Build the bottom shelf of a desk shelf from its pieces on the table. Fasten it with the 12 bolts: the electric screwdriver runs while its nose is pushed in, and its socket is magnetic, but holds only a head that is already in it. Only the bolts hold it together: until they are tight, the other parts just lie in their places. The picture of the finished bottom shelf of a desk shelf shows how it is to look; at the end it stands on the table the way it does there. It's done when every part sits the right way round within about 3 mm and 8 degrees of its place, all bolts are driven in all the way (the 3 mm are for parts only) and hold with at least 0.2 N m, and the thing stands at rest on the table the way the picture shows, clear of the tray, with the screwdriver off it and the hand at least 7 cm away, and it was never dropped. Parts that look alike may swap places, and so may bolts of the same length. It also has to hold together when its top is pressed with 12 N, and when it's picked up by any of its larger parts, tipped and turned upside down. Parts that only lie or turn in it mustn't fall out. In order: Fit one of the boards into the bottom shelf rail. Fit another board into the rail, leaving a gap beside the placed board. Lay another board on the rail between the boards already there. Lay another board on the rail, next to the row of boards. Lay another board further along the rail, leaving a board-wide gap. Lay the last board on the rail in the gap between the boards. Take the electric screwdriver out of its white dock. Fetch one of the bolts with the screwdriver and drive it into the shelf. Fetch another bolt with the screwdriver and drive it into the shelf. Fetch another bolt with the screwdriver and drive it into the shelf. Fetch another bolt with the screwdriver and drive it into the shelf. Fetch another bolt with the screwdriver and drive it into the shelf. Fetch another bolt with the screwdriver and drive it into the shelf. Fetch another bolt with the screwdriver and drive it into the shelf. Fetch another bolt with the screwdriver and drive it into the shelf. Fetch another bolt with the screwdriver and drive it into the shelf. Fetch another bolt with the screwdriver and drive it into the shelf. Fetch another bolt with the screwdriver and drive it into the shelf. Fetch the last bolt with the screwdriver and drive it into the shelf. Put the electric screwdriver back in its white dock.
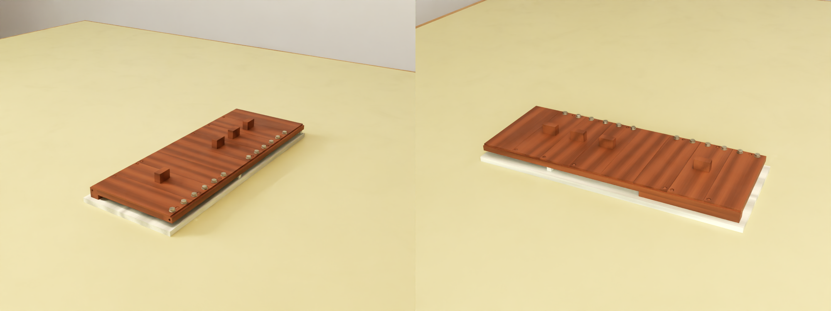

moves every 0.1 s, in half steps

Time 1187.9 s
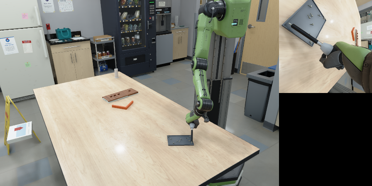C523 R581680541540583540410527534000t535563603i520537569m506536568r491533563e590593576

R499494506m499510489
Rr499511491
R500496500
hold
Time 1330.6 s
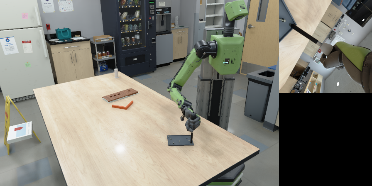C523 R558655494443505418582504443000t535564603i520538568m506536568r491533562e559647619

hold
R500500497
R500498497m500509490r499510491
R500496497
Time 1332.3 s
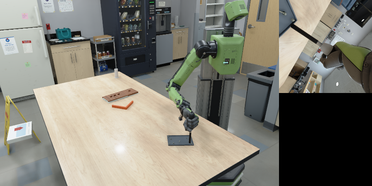C523 R555653493444504417583504444000t535564603i520538568m506536568r491533562e557646619

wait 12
Rm501509490
hold
hold
hold
Rm500509490
hold
hold
hold
hold
hold
Rm499509490
hold
hold
hold
hold
hold
hold
hold
Rm500509490r499511492
hold
hold
hold
hold
hold
hold
hold
hold
hold
hold
Rm501509490r499511491
hold
hold
hold
hold
Rm500509490
hold
hold
hold
Rm499509490
hold
hold
hold
hold
hold
hold
hold
hold
hold
Rm500509490
hold
hold
hold
hold
hold
hold
Rm501509490
hold
hold
hold
hold
hold
Rm500509489
hold
hold
Rm499509490r500511491
hold
hold
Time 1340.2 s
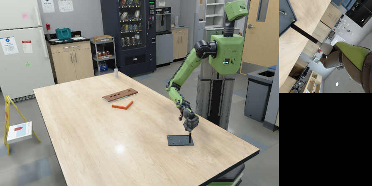C523 R555653493444504417583504444000t535564603i520538568m505536568r491533562e557646619

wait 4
Rr499510491
hold
hold
hold
Rr499511491
hold
hold
Rm500509490
hold
hold
Rr498511492
hold
hold
hold
R501496502
R501490502
R501484502r499511491
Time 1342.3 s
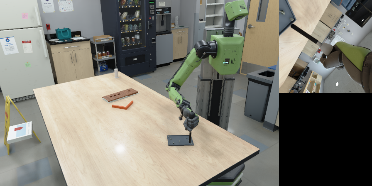C523 R555652493444504417583504444000t535564603i520538568m505536568r490533562e556645619

Rm501510490
R500496503
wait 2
Rr500511491
hold
Rm500509490
R500492503
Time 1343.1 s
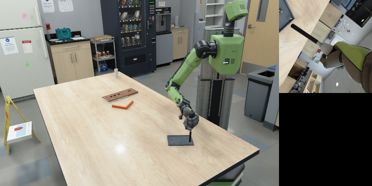C523 R555651493444504417583504444000t535564603i520538568m506536568r491533562e555645619

R500480503e498478501
R501466502m499510490r499511491e501462502
R501452502e501450502
R501444502e498442501
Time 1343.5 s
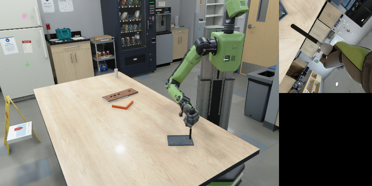C523 R555645493444504417583504444000t535564603i520538568m505537568r491533562e555639619

R500436503e497432502
R500432503e500426503
R500432503e505422504
R500436503r498511491e511422504
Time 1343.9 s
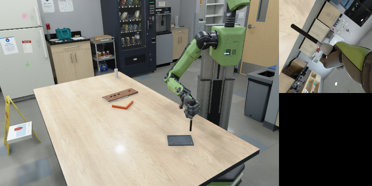C523 R555631493444505417583504444000t535564603i520538568m505537568r491533562e553627618

R501444502e516426505
R500454503e519434505
R500470503500500500500e521446507
R500484503e519462505
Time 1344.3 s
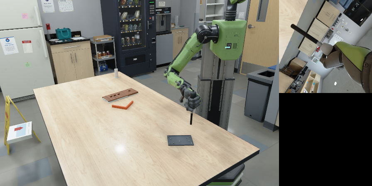C523 R555622493444505417583504444000t535564603i520538568m505537568r490533562e553617618

hold
hold
hold
Rr499511492
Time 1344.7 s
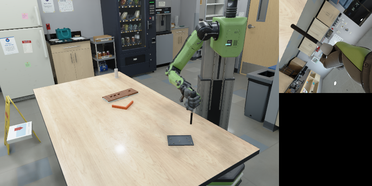C523 R555622493444504417583504444000t535564603i520538568m505537568r490533562e555615619

Rm500509490
hold
Rr500511491
B500500502
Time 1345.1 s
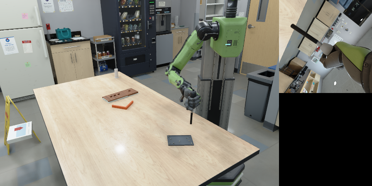C523 R555621493444504417583504444000t535564603i520538568m505536568r491533562e555615619

R506498501499500498500 B500500510
R517496499 B500500523
R532496498494500499500 B500500536
R542496495494500499500 B500500548
